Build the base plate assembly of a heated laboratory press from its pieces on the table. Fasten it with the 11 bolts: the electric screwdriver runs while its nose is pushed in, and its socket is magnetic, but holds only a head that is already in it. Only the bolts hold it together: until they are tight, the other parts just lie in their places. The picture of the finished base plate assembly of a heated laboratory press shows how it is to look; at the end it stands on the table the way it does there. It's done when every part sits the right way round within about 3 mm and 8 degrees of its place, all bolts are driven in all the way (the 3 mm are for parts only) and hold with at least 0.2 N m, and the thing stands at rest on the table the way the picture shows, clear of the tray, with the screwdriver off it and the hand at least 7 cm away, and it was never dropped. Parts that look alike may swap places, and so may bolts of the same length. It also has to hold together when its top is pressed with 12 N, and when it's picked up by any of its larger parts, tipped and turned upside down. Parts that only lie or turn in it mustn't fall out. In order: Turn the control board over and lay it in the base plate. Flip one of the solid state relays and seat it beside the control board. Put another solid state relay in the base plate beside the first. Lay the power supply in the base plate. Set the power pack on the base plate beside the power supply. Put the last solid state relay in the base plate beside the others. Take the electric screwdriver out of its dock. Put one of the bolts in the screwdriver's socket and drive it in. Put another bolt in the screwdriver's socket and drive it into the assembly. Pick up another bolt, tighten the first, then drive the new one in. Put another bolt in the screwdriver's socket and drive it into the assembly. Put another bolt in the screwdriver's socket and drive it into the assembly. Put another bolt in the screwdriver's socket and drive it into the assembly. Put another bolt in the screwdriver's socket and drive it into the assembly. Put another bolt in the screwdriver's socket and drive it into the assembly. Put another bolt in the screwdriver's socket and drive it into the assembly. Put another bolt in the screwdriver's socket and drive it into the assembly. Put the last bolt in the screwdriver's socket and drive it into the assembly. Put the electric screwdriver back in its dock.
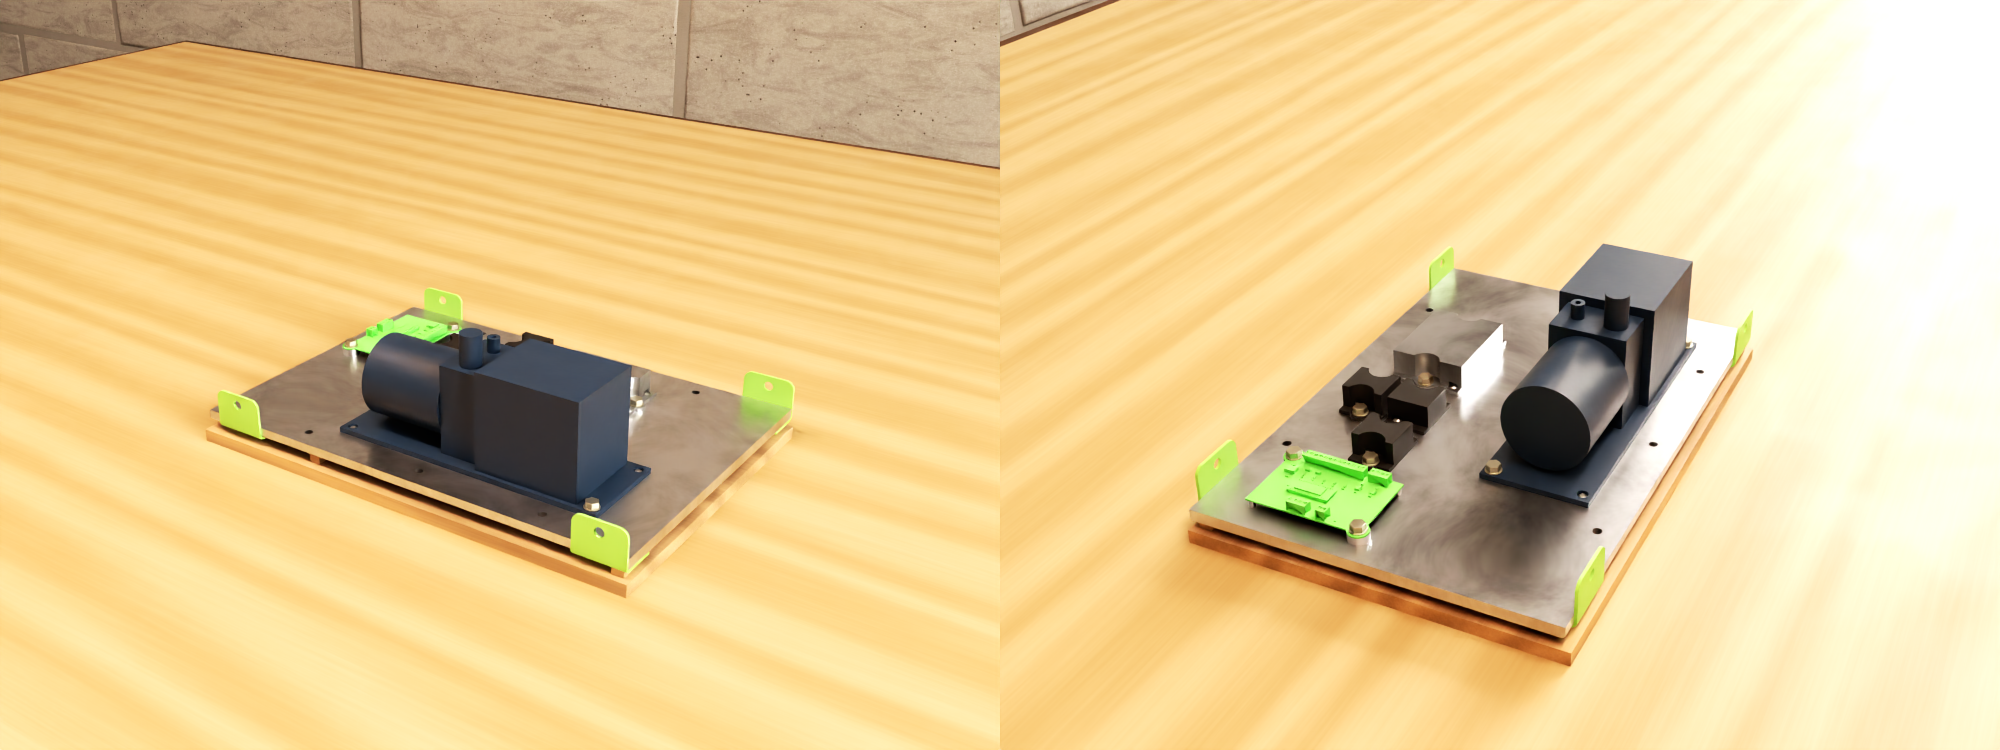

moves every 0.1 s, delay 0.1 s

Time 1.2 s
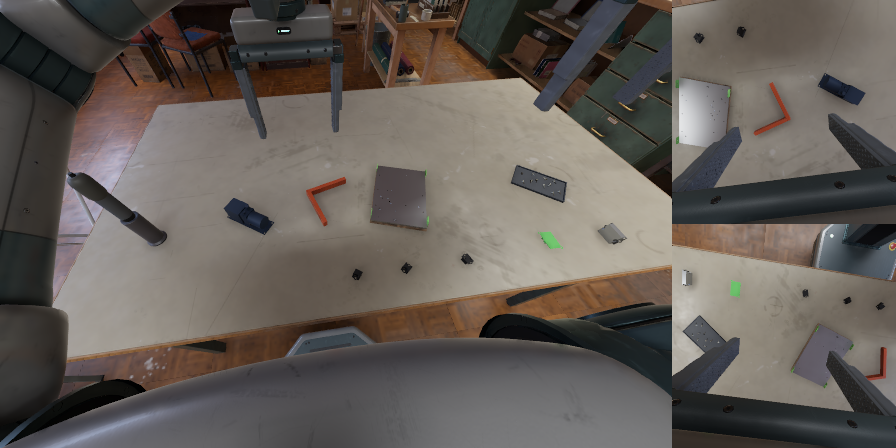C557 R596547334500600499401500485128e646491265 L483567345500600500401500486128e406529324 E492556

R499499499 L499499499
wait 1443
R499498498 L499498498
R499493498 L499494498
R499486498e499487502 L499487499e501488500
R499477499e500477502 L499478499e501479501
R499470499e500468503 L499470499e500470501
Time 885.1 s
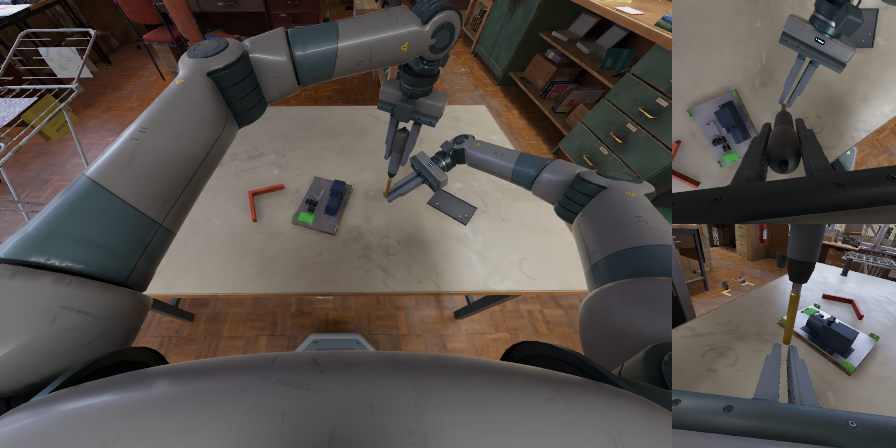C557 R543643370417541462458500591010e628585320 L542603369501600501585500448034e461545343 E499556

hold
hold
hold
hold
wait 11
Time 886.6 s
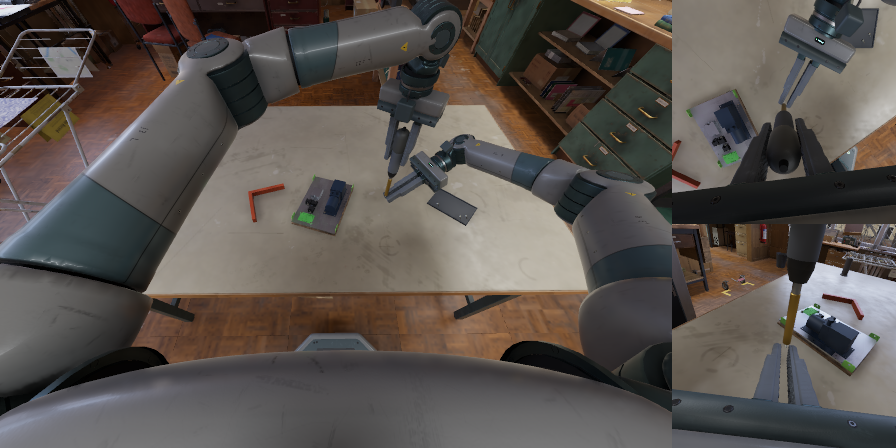C557 R543643370417541462458500591010e628585320 L542603369501600501585500448034e461545343 E499556

hold
hold
hold
hold
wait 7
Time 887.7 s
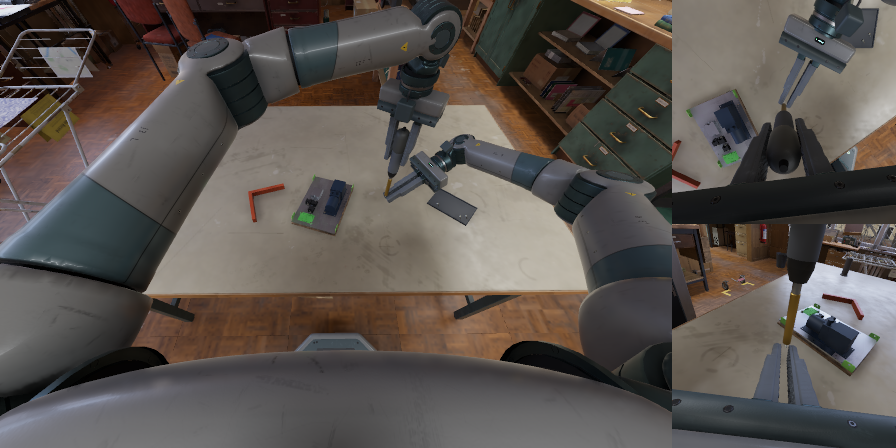C557 R543643370417541462458500591010e628585320 L542603369501600501585500448034e461545343 E499556

hold
hold
hold
hold
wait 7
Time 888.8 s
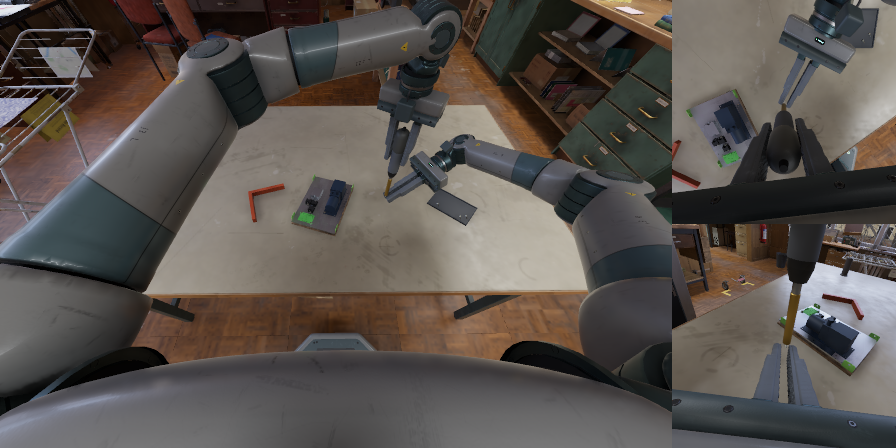C557 R543643370417541462458500591010e628585320 L542603369501600501585500448034e461545343 E499556

hold
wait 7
R500499499
R505500501500500499500
R512501503500500498500
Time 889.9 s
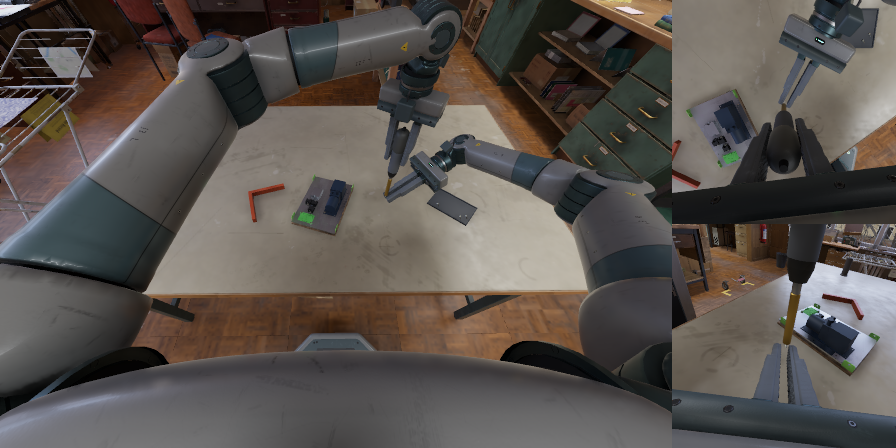C557 R544643370417541462458500591010e628585320 L542603369501600501585500448034e461545343 E499556

R519502503498501494500
R524502501496502489500e504486503 L498497498
R527502498494504484500 L495491499
R528502496493505480504 L490485500
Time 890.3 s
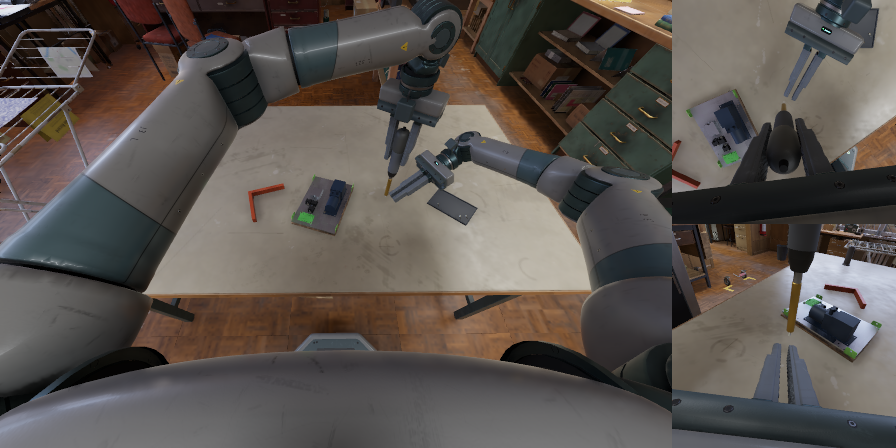C557 R550644371420546462460506591010e628583321 L542603369501600501585500448034e461545343 E499556

R528502495492506478500 L475485504
R528502495492506478497 L459491507
R529503496492507478500 L444497510
R529502496493507477500 L437499510499500500500
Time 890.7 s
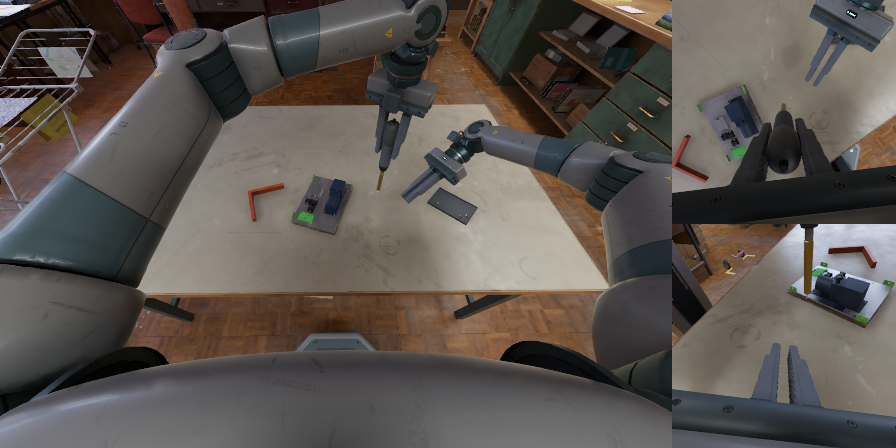C557 R560644370431561462470523592011e632574320 L533599371501600501585500448034e454543344 E499556

R530502496494508477500 L436499510
R531501496494508477500e503475502 L436498511
R531501496495509478500 L436497511
R530500496495509478500 L436497511e448500493
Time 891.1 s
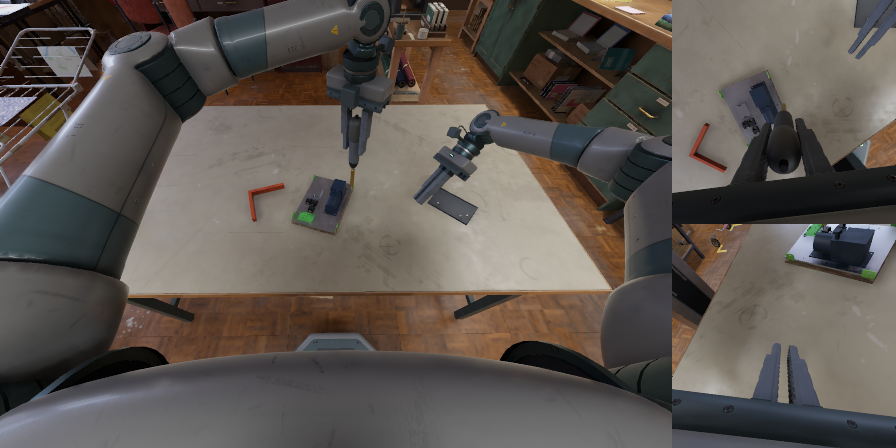C557 R571645369445575463486536592011e636566319 L512599375501600501585500448034e436544344 E499556

R530500495496510478500 L435498511
R530500495496510478500 L437499511
R531500496497510478500 L442505510
R531499497498510478505 L450511508
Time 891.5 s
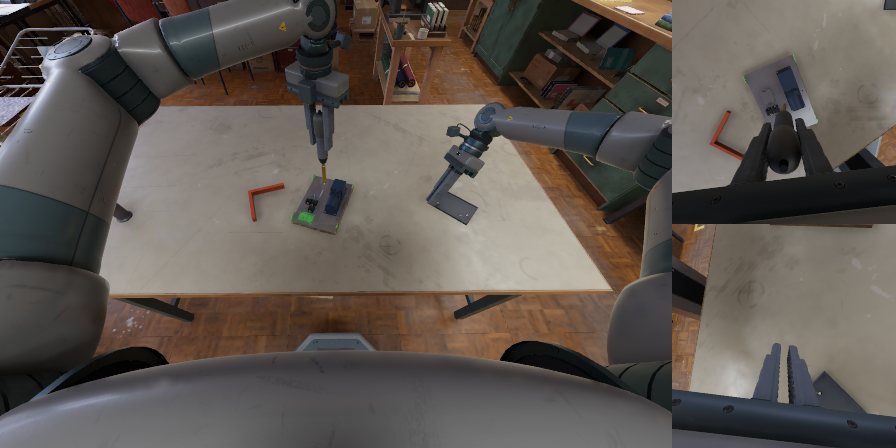C557 R581646368462585464507541591011e638558319 L491599378501600500585500448034e417544341 E499556

R531499497498511478500 L464521506499499501500
R531499496499511478497 L479530503
R531498496499511478500 L491536500
R532498496500511478500 L497537499
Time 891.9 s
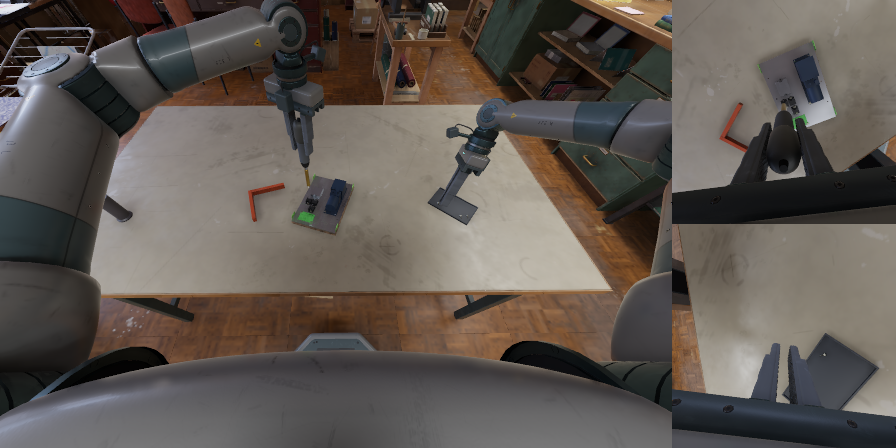C557 R591646368478591466526539588013e639552318 L480605381500600500586500448034e407548338 E499556

R531497496501512478500 L499531499
R531498496502512478500 L500523499
R531499496503512479500e495487504 L500513498
R532501496503511479500 L500506498
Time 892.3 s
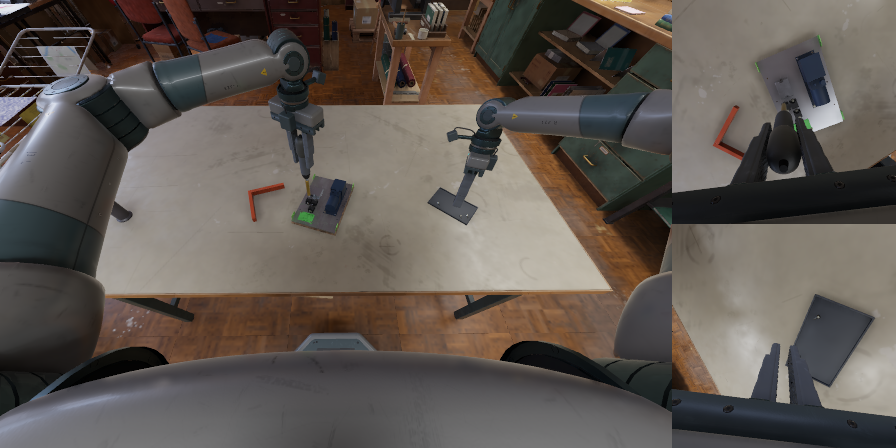C557 R601646367497595469547529584013e639547318 L479617381500600499586500448034e407555337 E499556

R531504496504511479500e495497504
R529508496504511479500e497507504 L499499500e501499500
R525516496504510482500
R520523496503508486500 L499499499
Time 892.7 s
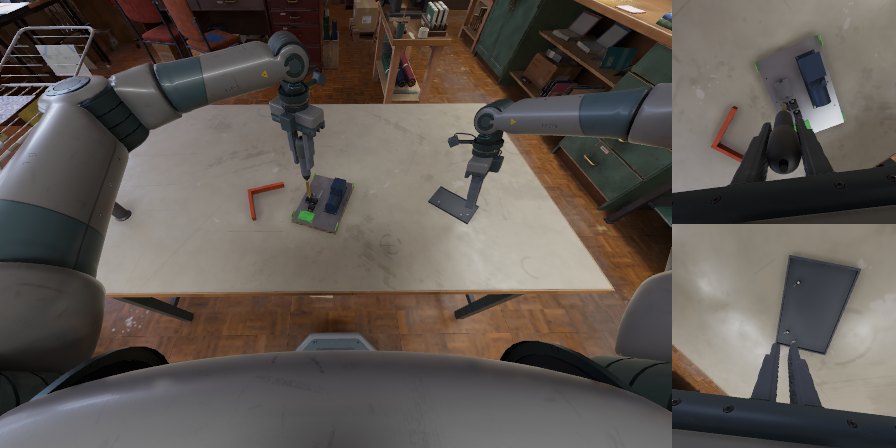C557 R609643363518594472565510576013e634540314 L476614378500600499585500448034e402552335 E499557

R513526497503505491500
R506523498502503495500 L499500498
R502514499
R500506499500500499500
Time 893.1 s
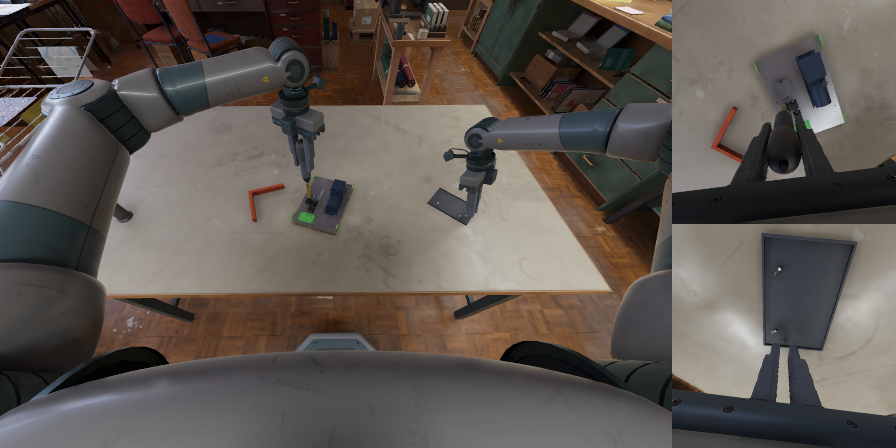C557 R618657365526593474569501572013e637550319 L479620381500600499586500448034e407556337 E499556

hold
hold
hold
hold
hold
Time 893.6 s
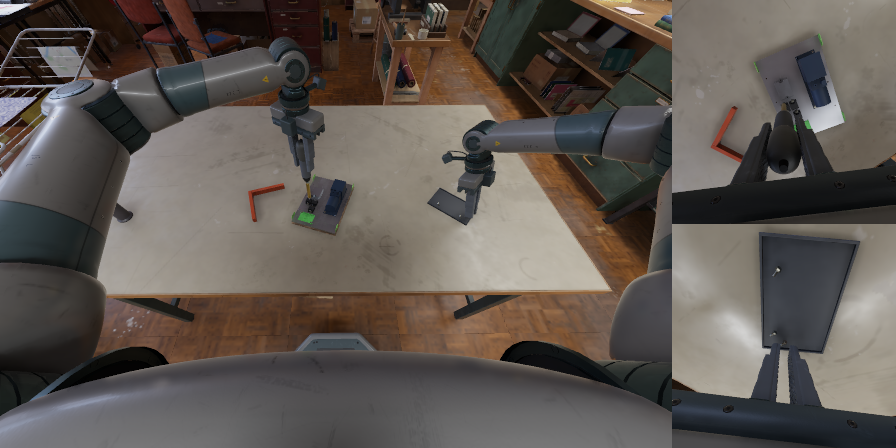C557 R618658366527593474569501572013e636551320 L479620381500600499586500448034e407556337 E499556

hold
hold
hold
hold
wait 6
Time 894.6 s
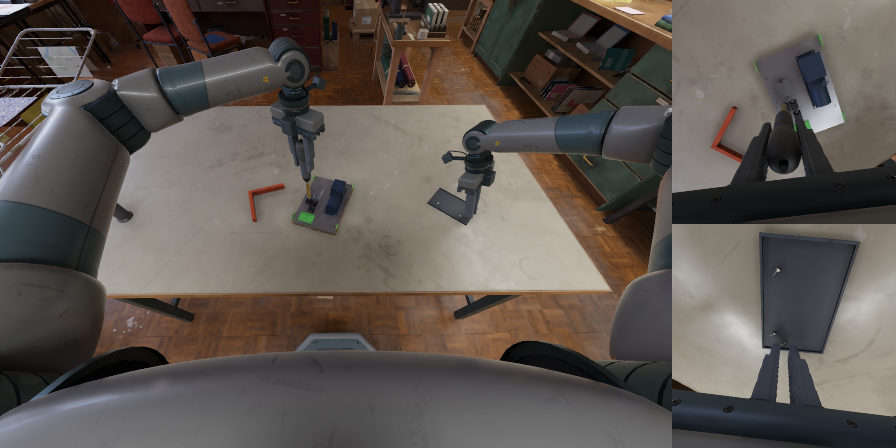C557 R618658366527593474569501572013e636551320 L479620381500600499586500448034e407556337 E499556

hold
hold
hold
hold
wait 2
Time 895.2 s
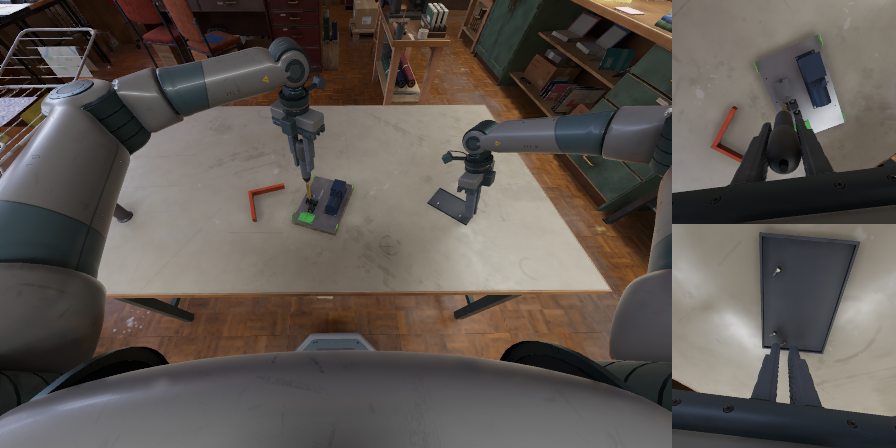C557 R618658366527593474569501572013e636551320 L479620381500600499586500448034e407556337 E499556

hold
hold
hold
hold
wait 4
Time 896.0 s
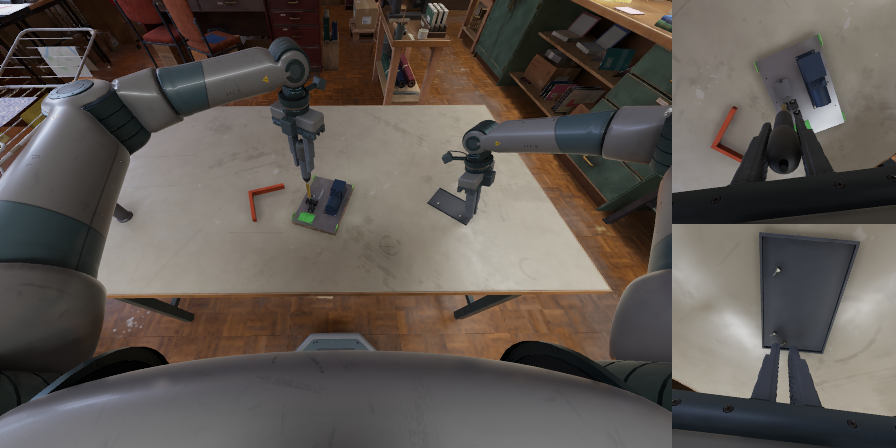C557 R618658366527593474569501572013e636551320 L479620381500600499586500448034e407556337 E499556

hold
hold
hold
hold
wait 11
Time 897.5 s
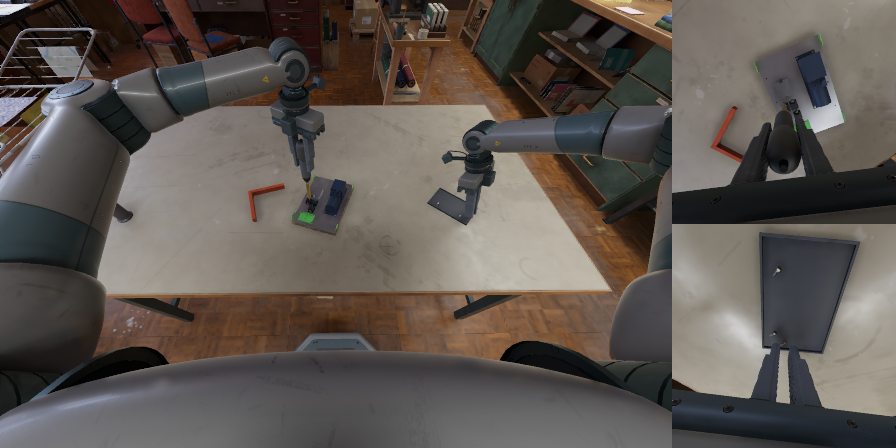C557 R618658366527593474569501572013e636551320 L479620381500600499586500448034e407556337 E499556

hold
hold
hold
hold
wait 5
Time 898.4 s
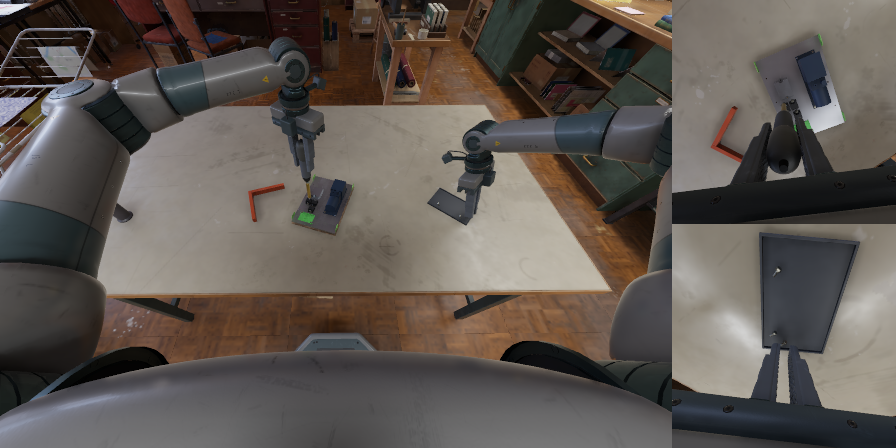C557 R618658366527593474569501572013e636551320 L479620381500600499586500448034e407556337 E499556

hold
hold
hold
hold
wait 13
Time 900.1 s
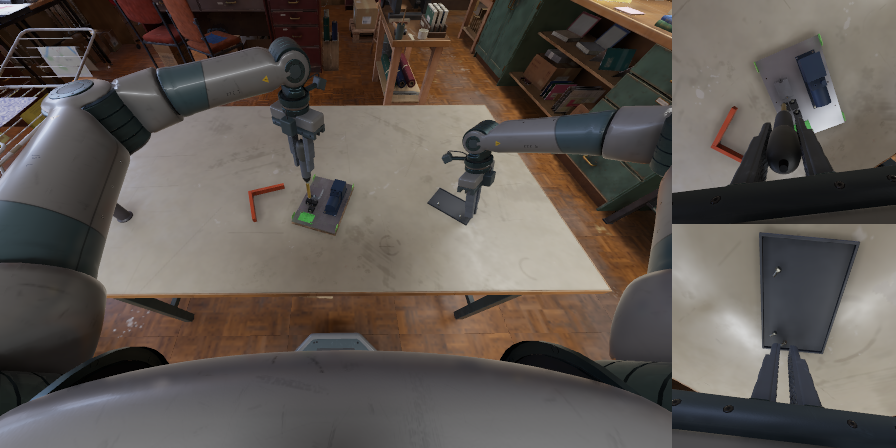C557 R618658366527593474569501572013e636551320 L479620381500600499586500448034e407556337 E499556

hold
hold
hold
hold
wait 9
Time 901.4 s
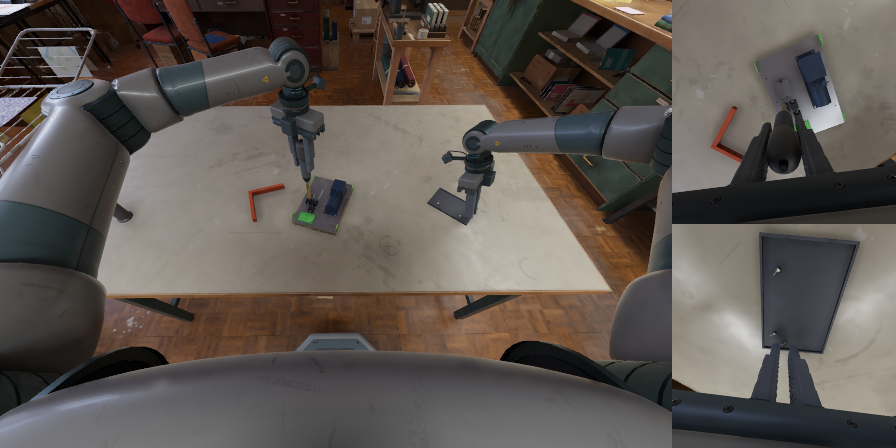C557 R618658366527593474569501572013e636551320 L479620381500600499586500448034e407556337 E499556

hold
hold
hold
hold
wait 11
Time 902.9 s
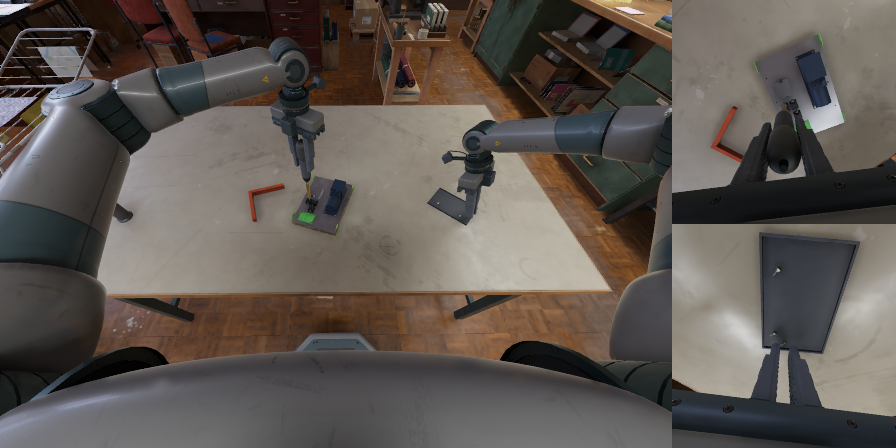C557 R618658366527593474569501572013e636551320 L479620381500600499586500448034e407556337 E499556

hold
hold
hold
hold
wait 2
